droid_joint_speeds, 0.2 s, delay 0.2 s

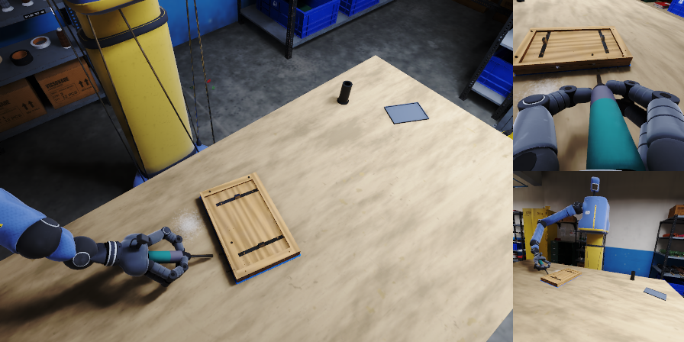R joints 34 57 -75 87 -17 20 130, 698 -273 52, 34 77 -54, 91 -41 -1, 16, tips 0 -20 157, 15 19 159, -15 19 158. Torso joints 947. Base. Camera 1115 -348 954, -47 37 -80, 61 79 1

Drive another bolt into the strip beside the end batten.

[-0.01, -0.02, 0.00, 0.01, 0.05, -0.02, -0.10, 0.99, 0.000, 0.000, 0.000, 0.000, 0.000, 0.000, 0.000, 0.000, 0.000, 0.000, 0.000, 0.000, 0.00]
